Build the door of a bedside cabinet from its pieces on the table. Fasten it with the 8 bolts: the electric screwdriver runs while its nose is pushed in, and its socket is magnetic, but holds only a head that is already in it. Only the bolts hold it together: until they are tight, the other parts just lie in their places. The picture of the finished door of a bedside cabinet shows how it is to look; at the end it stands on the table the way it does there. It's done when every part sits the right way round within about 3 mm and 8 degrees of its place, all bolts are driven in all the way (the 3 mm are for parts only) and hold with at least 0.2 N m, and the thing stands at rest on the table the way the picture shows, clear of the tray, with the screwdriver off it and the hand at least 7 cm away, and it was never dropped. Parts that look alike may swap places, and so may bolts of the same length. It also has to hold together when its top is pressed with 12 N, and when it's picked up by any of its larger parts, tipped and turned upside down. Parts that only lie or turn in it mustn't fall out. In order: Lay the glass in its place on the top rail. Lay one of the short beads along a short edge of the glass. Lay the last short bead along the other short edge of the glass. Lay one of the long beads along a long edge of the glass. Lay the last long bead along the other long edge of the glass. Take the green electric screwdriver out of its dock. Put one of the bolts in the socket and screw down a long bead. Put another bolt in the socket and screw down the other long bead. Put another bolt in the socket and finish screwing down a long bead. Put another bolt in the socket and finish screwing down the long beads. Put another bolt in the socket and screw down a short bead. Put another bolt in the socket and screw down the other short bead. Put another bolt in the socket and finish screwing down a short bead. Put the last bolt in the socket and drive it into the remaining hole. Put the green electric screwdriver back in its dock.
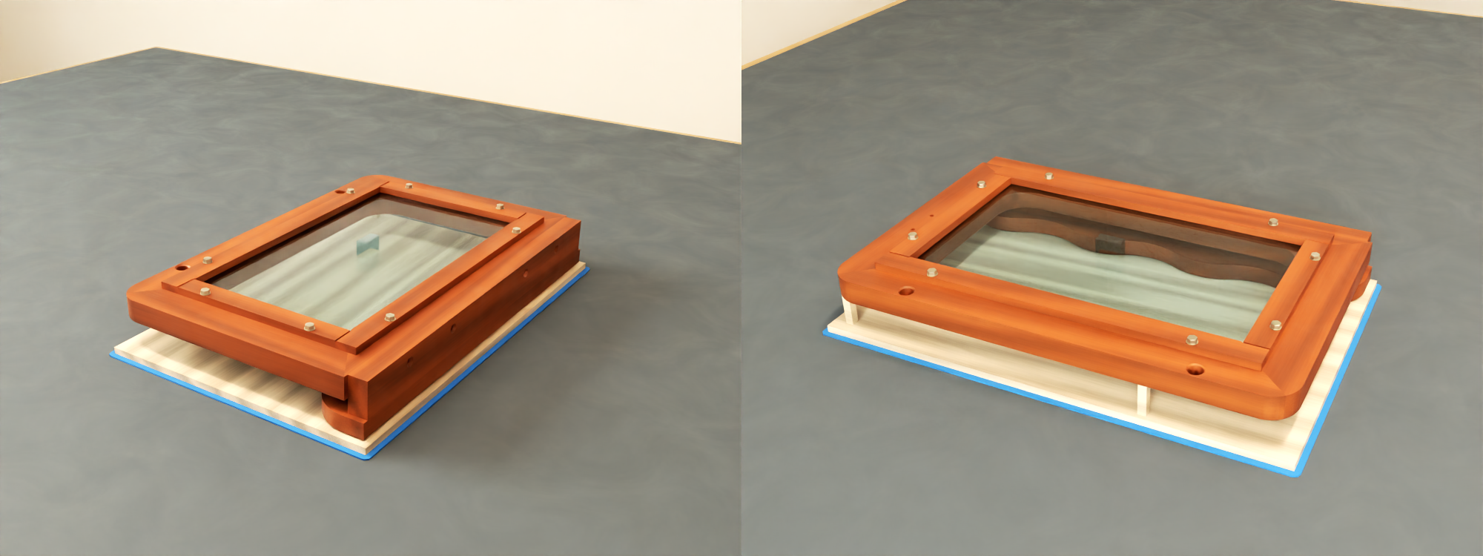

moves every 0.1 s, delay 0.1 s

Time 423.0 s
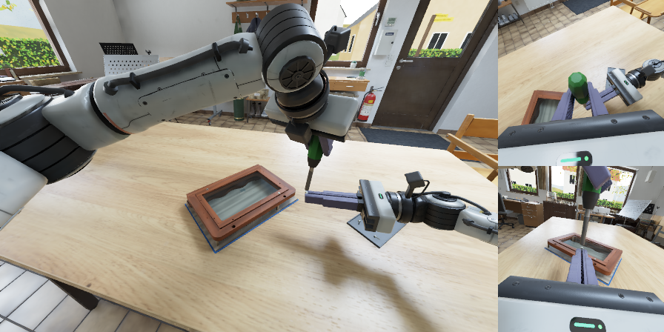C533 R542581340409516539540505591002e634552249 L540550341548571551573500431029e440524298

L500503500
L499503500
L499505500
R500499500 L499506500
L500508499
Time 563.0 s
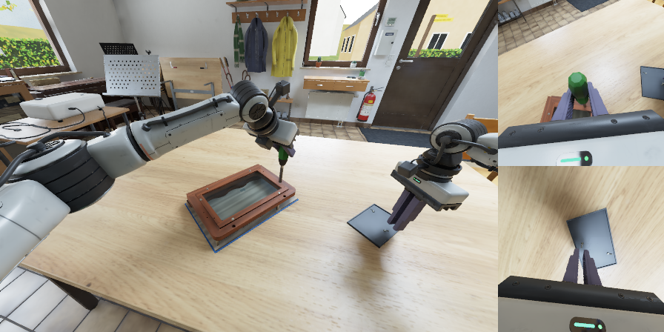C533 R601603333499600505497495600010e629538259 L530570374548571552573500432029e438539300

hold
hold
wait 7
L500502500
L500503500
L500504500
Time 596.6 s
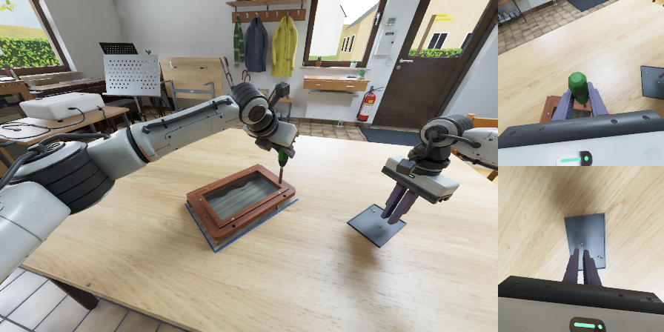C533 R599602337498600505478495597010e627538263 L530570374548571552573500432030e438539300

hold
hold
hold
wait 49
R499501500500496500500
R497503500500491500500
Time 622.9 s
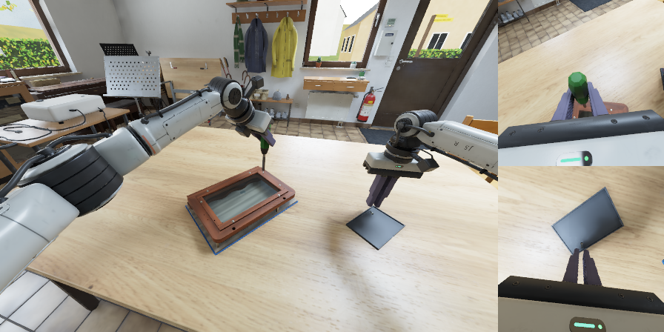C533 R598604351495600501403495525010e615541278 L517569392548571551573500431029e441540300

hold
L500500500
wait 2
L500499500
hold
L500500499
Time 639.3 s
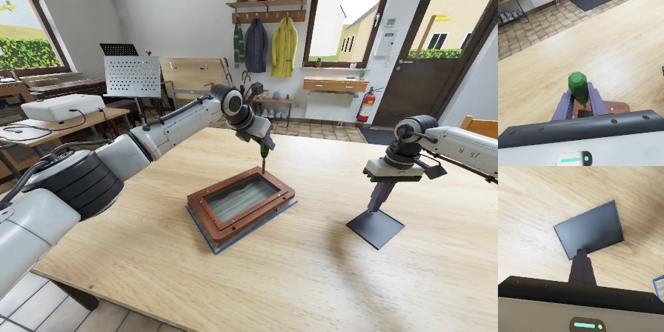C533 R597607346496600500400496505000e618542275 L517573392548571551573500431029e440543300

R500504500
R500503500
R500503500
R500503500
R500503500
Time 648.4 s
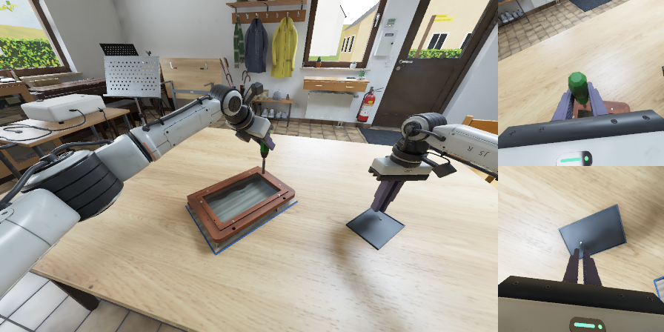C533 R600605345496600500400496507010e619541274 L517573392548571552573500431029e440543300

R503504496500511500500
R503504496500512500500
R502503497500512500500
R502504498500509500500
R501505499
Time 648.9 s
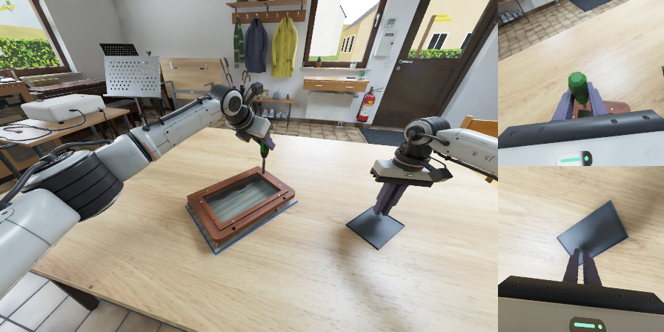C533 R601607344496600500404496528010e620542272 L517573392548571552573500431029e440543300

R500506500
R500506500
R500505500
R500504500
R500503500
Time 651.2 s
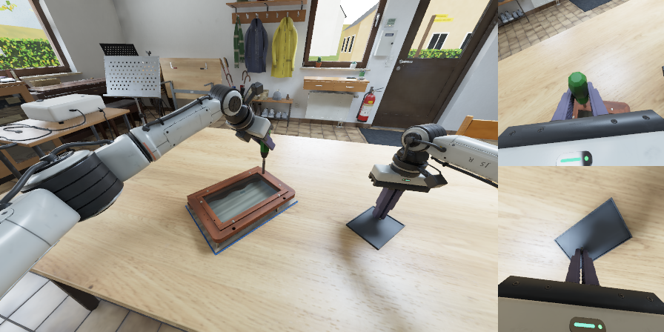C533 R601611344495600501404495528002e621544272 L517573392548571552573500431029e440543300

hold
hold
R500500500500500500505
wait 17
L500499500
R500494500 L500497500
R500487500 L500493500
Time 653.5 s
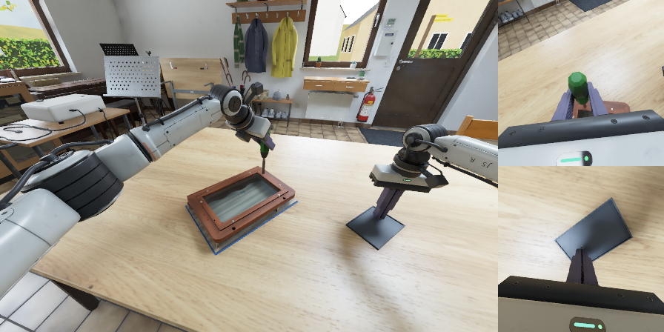C533 R601610344495600501404495528002e621543272 L517573392548571551573500431029e440543300

R498479500500502501500 L500487500
R494475499501505503500 L500481499
R486476497502512509500 L502477497
R477478495503519516500 L503471494
R468479493502527524500 L508469483
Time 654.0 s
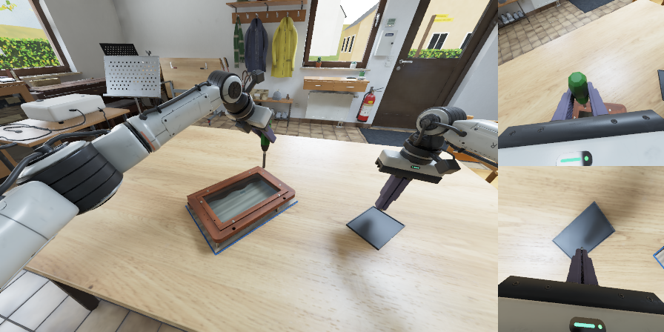C533 R595597344482598506413481545002e624541268 L518562391548571551573500431029e441537300

R460479491500532530500 L514472472
R457480491497533533500 L517476465
R457482491494532535500 L519479460e493488498
R457485491490530536500 L519482458
R457486490487528538500 L520484456
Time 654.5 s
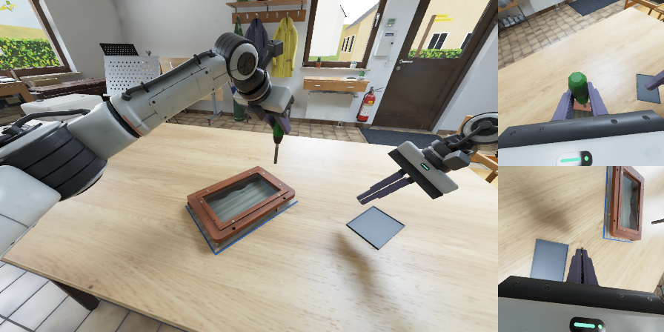C533 R574585341437574525477452585002e633546252 L527550371548571552573501432029e438531299

R458489490484525539500 L521485455
R459491490481521539500e507507478 L522487455e505487498
R461495491480517539500 L522491455
R463499492480513537500 L521495456
R464501498485509528500 L515501468
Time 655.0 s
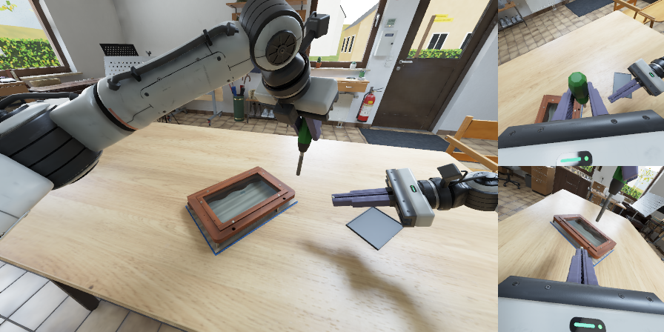C533 R555582337411527536535492593002e636552243 L539544346548570552573500432029e441526298

R464501505491505516500 L508507483
R469501507496502507500 L503507495
R478500506 L501503499
R489500503
R496501501
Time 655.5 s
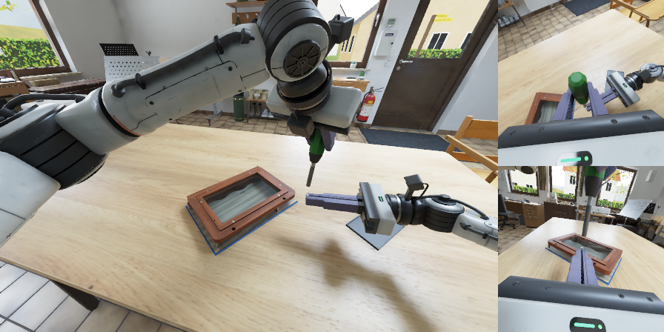C533 R542583340409516538540506592002e633557248 L541547341548571551573500431029e442527298

hold
hold
hold
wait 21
L499504499
L498510499
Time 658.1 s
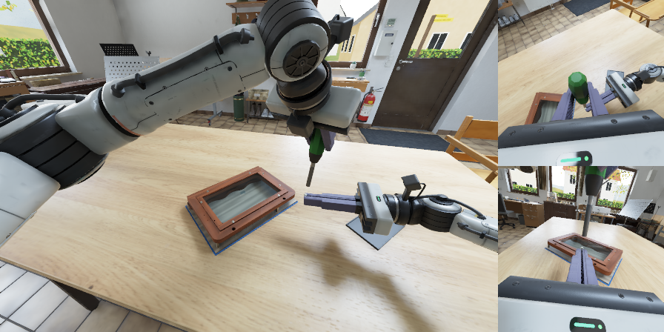C533 R542583340409516539540506592002e633557248 L541547341548571551573500431029e442527299

L498512500
L499511499
L500508499
R500499500 L500505500
L500503500
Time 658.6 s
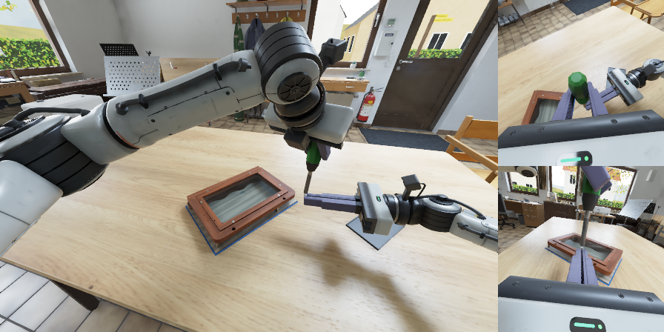C533 R542583340409516539540506592002e633557248 L540553341548571552573500431029e441530299

L500503499
L500504499
L500506500
L500508500
L500510500
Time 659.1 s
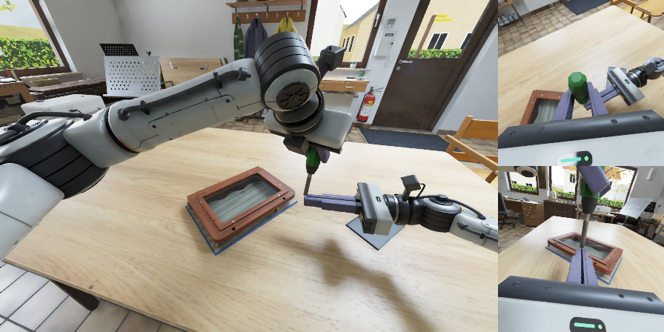C533 R542584340409517539540506591003e633557248 L540555341549570552573500431029e440532299

L500509500
hold
L500501500e499497499
Re500498501 L500497499
L500498499
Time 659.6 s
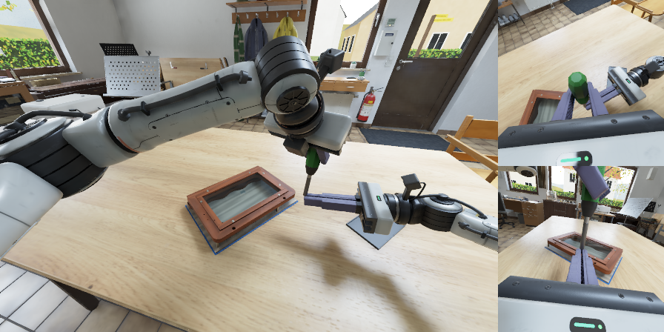C533 R542583340409517539540506591002e633556248 L540555341548571552573501432029e440530299

hold
hold
R500499500500500501500
hold
hold
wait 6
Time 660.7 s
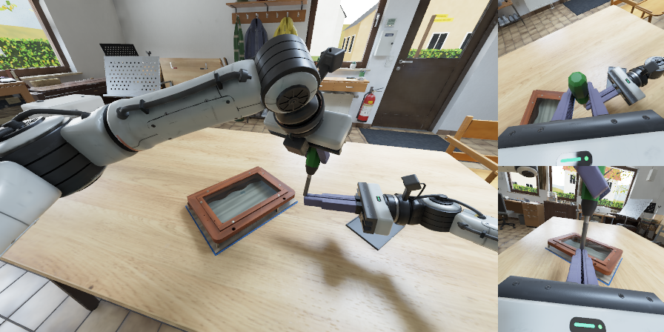C533 R542583340409517538540506592002e633556248 L540555341548570552573501431029e440530299

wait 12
R500499500500500501515 L500501500
R500499500500500501509
L500500500
hold
hold
L500499499
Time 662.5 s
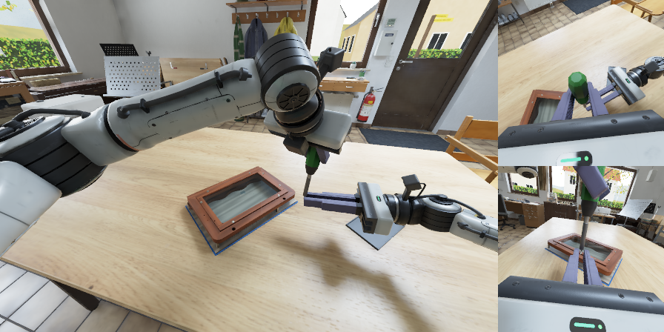C533 R542583340409516538540506592011e633557248 L540555342548571552573500431029e440530299

hold
hold
R500501500 L500497500
L500494500
L500490499
L500488499
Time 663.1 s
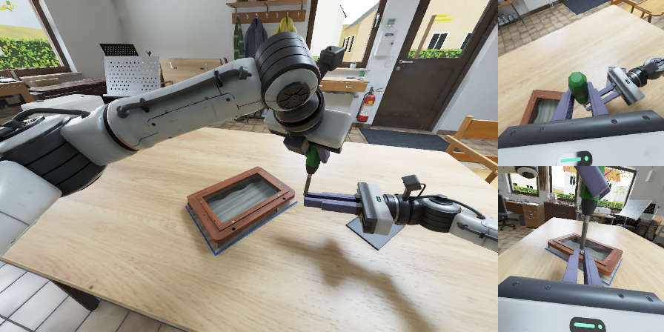C533 R542583340409516538540506592011e633557248 L540553341548571551573500431029e440529299

L500487500
L500487500
L500490500
L500494500
L500497500
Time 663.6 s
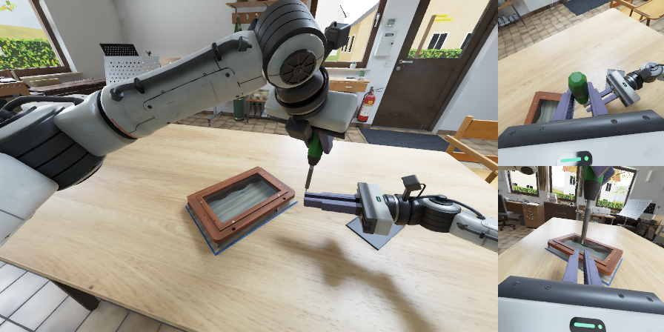C533 R542583340409516538540506592011e633557248 L540548341548571551573500431029e441527299

hold
hold
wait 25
R503499499 L496498499
R510498496 L490498499
R521496491499501498503 L479499498
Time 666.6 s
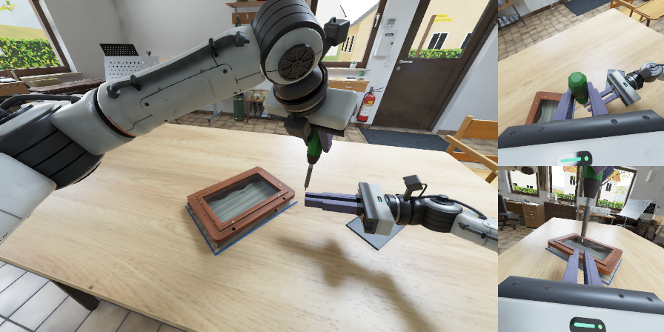C533 R544583339409516538540506592011e634556247 L538547341548571552573500431029e440527298

R532491486496501495500 L466500497
R537485482491501489500 L458500496
R535482479484502483500 L456502496
R535482479480504478496 L456505496
R540482480478506474500 L455507496e458509488
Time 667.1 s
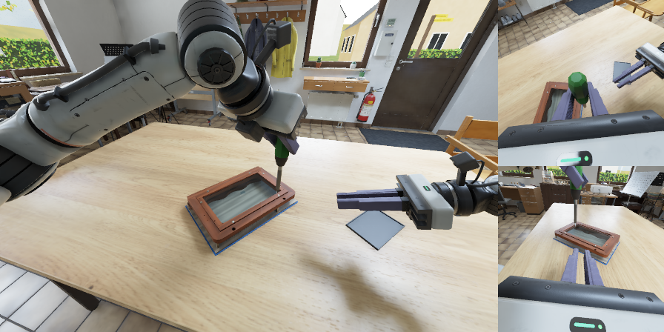C533 R562575330419546535546515587014e638545234 L516548340549570552573500431029e419532296

R545482481477508471500 L453510496
R548483480477511470500 L453511496
R548484477478512469500 L454513496
R548484473480513469500 L455515496
R544485471483513471500 L459516496
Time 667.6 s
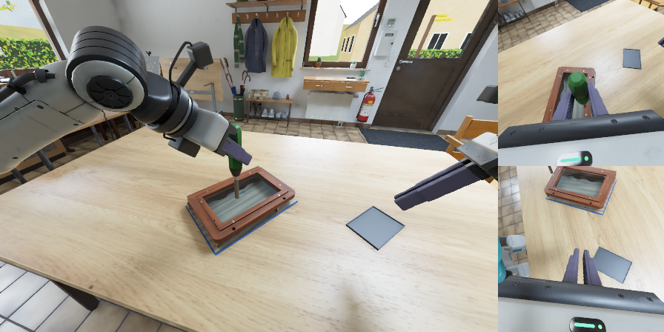C533 R588566317464592519573515567010e637539240 L491555338549570552573500431029e395540285

R534489475488510476500e495487514 L470516497
R525493481491507481500 L481515499
R520496484492506485500e497486505 L486514499
R516497487494505488500e498481498 L492514499
R511496490496503491500e498481495 L497512500e495503495
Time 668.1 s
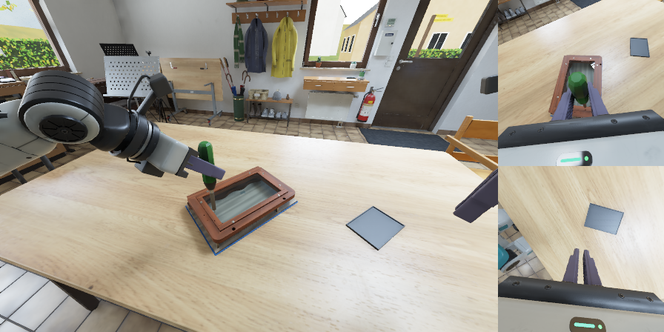C533 R602562307499600505584498554010e635532243 L480564337549571552573500431029e385546277

R506498494 L500507500
R502500498499500499500 L500501500
hold
hold
hold
hold
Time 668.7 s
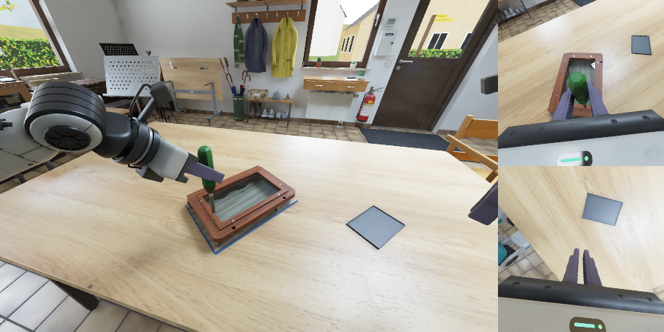C533 R603561305503600503585496553010e635529243 L480565337548571551573500431029e385545276

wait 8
L500501499
L499503498
L499505498
L499505499
L500505499
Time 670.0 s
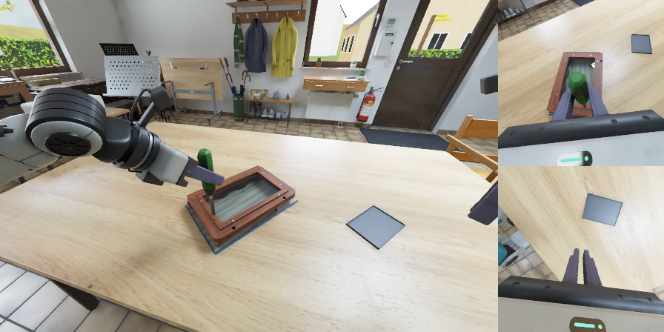C533 R603561305503600503585496553010e635529243 L479567336549571552573500431029e384546275

L500504499
L499503500
hold
L500501500
hold
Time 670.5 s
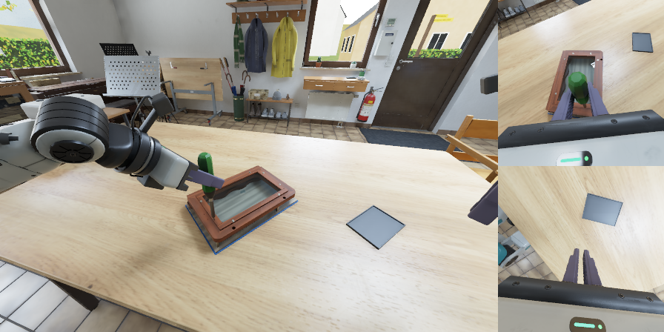C533 R603561305503600503585496553010e635529243 L479569336548571552573500431029e384547275

hold
hold
L500500500
hold
L499500500
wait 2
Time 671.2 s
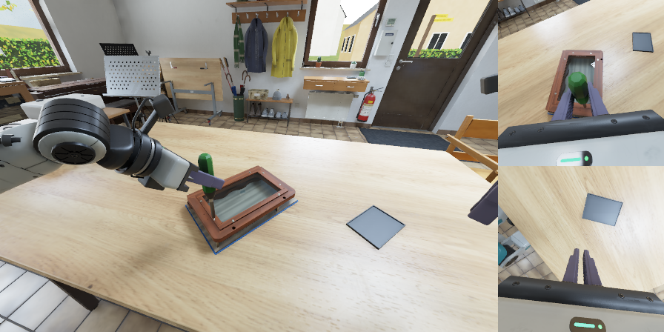C533 R603561305503600503585496553010e635529243 L479569336549571552573500431029e383547275

L500500499
hold
hold
hold
L501500500
L500500500
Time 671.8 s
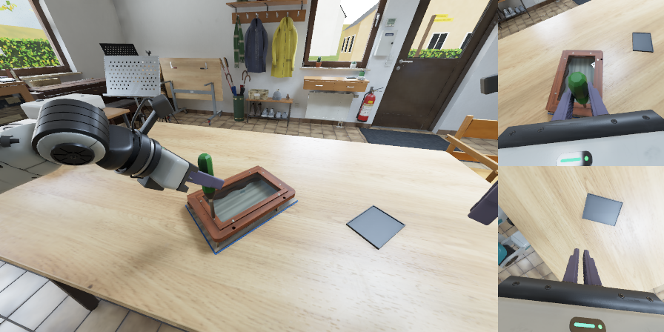C533 R603561305503600503585496553010e635529243 L479569336548571552573500431029e384547275

hold
hold
L500500500
L500500499
L500500499
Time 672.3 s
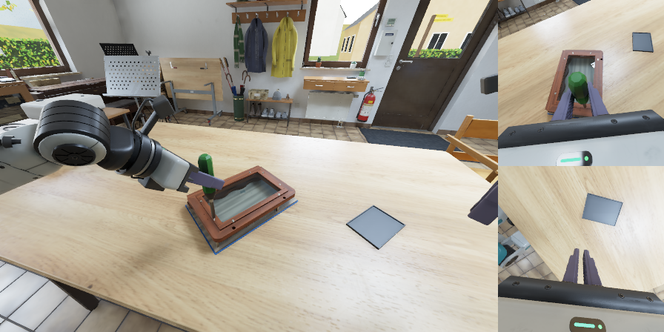C533 R603561305503600503585496553010e635529243 L479570336549571552573500431029e384547275

L500501499
hold
L499501500
L499501500
L499502500
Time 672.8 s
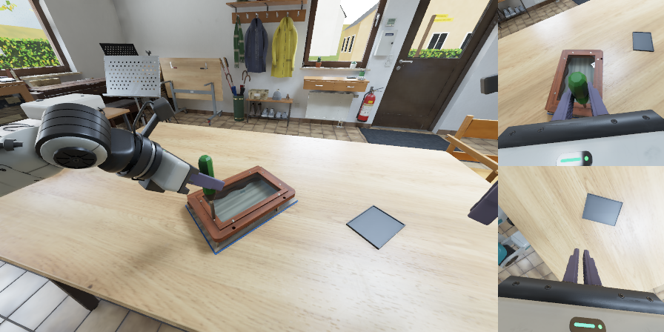C533 R603561305503600503585496553010e635529243 L479571336549570552573500431029e383548275

L500502499
L500501499
L500502500
L499503500
L500499500
L500499500
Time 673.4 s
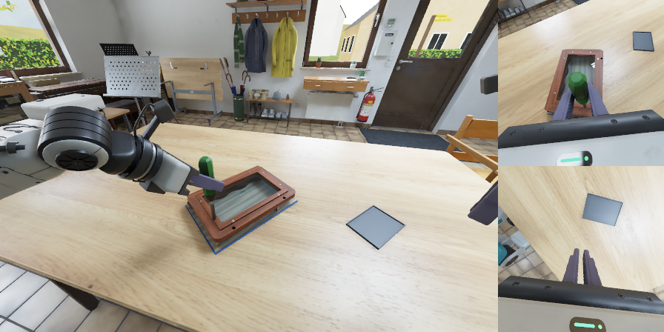C533 R603561305503600503585496553010e635529243 L479571336549570552573500431029e383548275

hold
hold
hold
hold
hold
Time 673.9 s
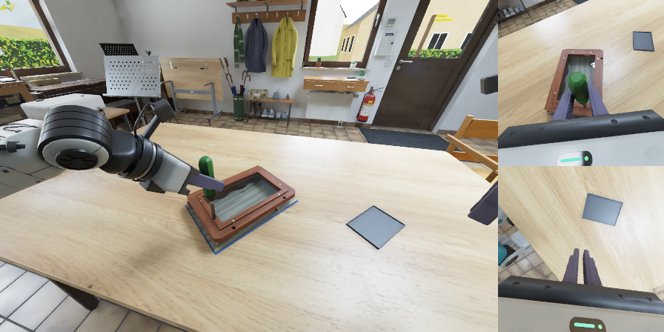C533 R603561305503600503585496553010e635529243 L479571336549571552573500431029e383548275

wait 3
L500501500
L500502500
L500503499
L499504499
L499505500
L499506500
hold
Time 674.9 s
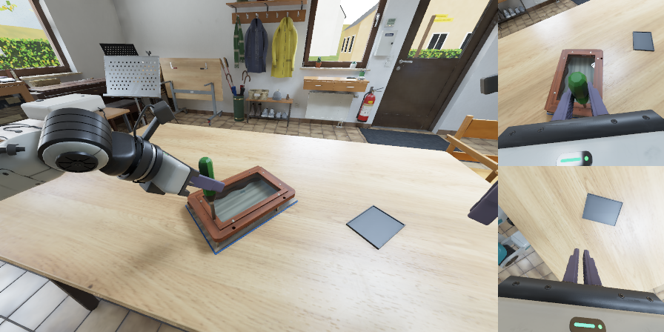C533 R603561305503600503585496553010e635529243 L479572336549570552573500431029e383548274

L500506500
hold
hold
L499505500
hold
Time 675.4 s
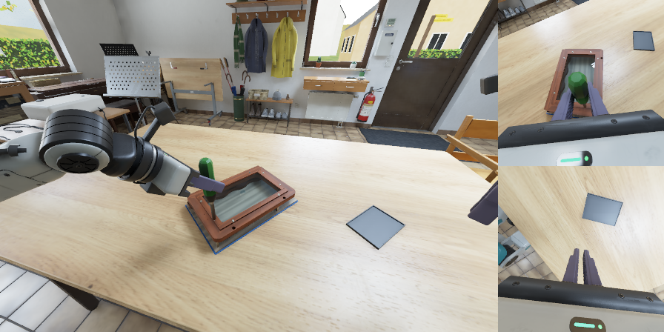C533 R603561305503600503585496553010e635529243 L479572336549570552573500431029e383549274

hold
L500506500
hold
hold
hold
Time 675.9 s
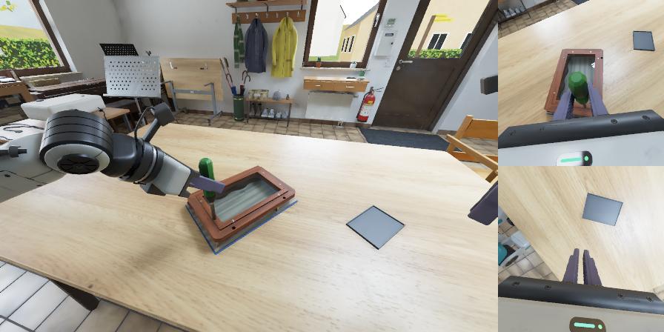C533 R603561305503600503585496553010e635529243 L479572336549570552573500431029e383549274

L499506500
hold
hold
hold
hold
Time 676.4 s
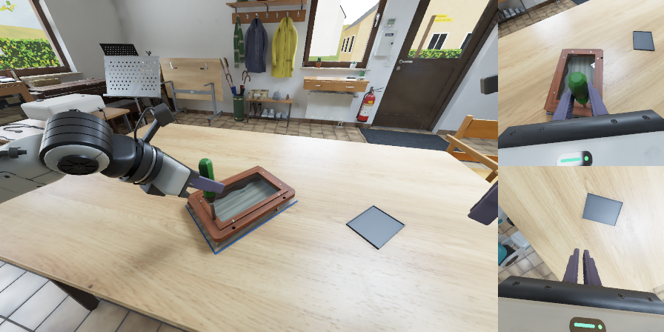C533 R603561305503600503585496553010e635529243 L479572336549570552573500431029e383549274

L500506500
hold
hold
hold
hold
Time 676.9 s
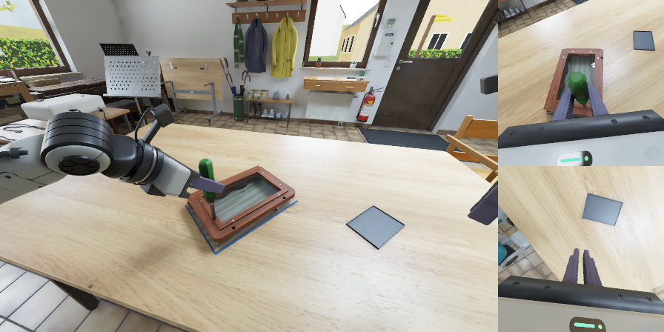C533 R603561305503600503585496553010e635529243 L479573336549570552573500431029e383549274

L500506500
hold
hold
hold
L500506500
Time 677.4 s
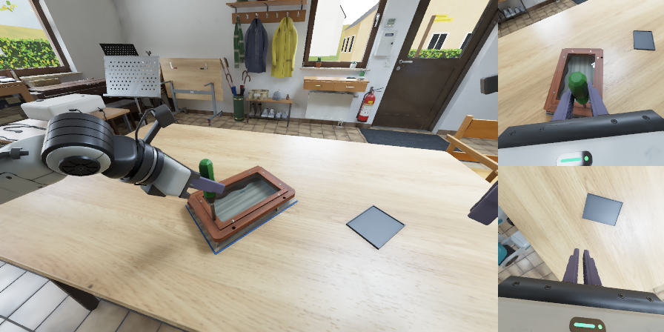C533 R603561305503600503585496553010e635529243 L479573336549570552573500431029e383549274

hold
hold
hold
L500506500
hold
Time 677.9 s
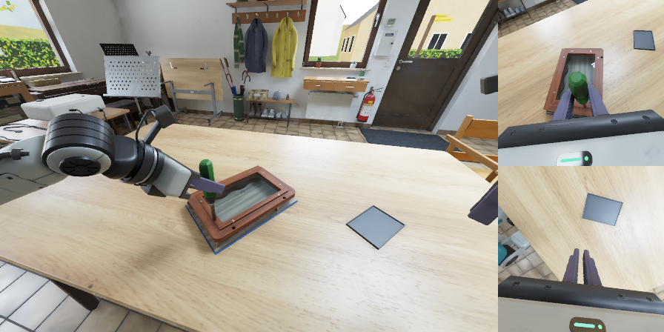C533 R603561305503600503585496553010e635529243 L479573336549570552573500431029e383549274

hold
hold
hold
hold
hold
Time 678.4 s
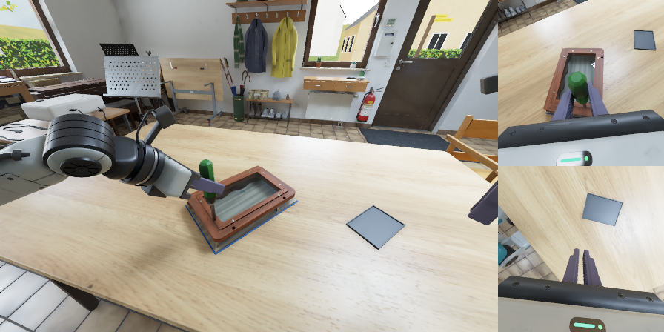C533 R603561305503600503585496553010e635529243 L479573336549570552573500432029e383549274

L499503500
L499501500
L499500500
L500500500
hold
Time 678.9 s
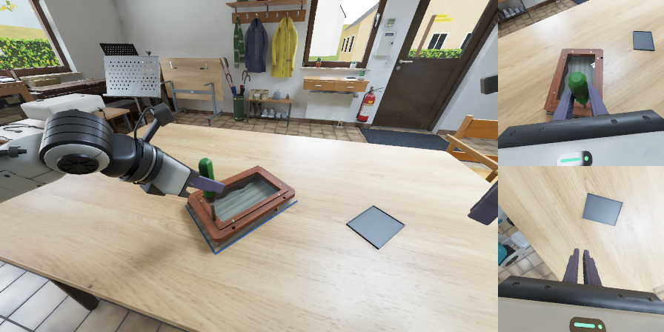C533 R603561305503600503585496553010e635529243 L479572336549570552573500431029e383549274

hold
L499500499
hold
hold
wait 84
L500498500
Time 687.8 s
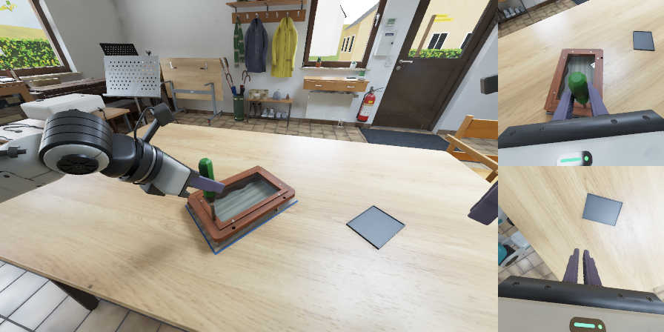C533 R603561305503600503585496553010e635529243 L479572336549570552573500431029e383549274

L500494500
L499488499
L499482499
L503476502
L507470505
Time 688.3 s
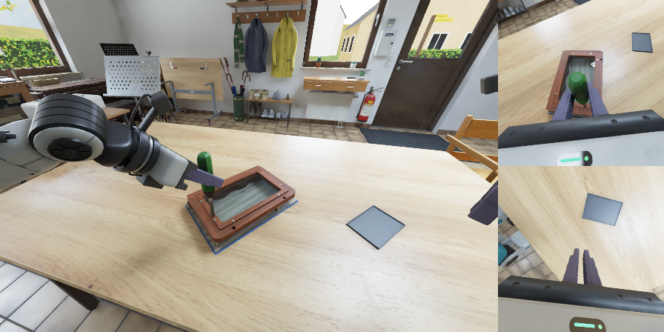C533 R603561305503600503585496553010e635529243 L479565337548571551573500431029e385546276

L518471511500499500500
L529476517
L537481523501498500500
L540484525e540485526
L542487526501498499500
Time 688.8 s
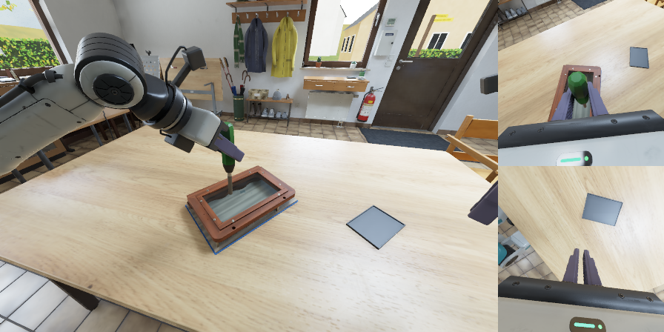C533 R603561305503600503585496553010e635529243 L496554346547571552574500433029e403538290

L542488527501498499500
L543491527501498500500
L543492527501498500500
L543494527501498499500
L542496527501498499500e546490505
